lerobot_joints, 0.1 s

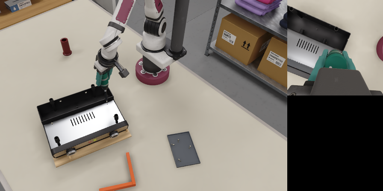R joints -21 12 115 -39 71 99, 316 46 202, 2 -31 -95, -100 -5 0, 35. Camera 692 695 970, -44 -48 -76, -75 66 1
{"j1.pos": -21.2, "j2.pos": 12.0, "j3.pos": 114.8, "j4.pos": -39.3, "j5.pos": 71.0, "j6.pos": 99.4, "grip.pos": 43}

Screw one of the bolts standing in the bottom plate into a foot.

{"j1.pos": -21.2, "j2.pos": 11.9, "j3.pos": 114.4, "j4.pos": -39.5, "j5.pos": 71.6, "j6.pos": 99.0, "grip.pos": 0}
